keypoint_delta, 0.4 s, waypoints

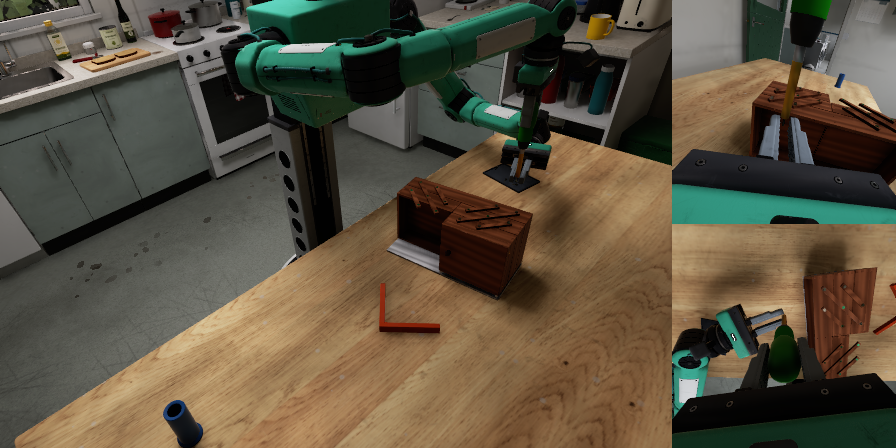R 385 431 878, 0 100 0, -60 0 -80, 34. L 389 592 888, -48 14 -87, -88 0 48, 11. Base. Camera 1544, -6 61 79, 100 10 0

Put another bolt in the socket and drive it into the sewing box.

R496475500480499473520499526 L511498537513517494524523496 B500500500
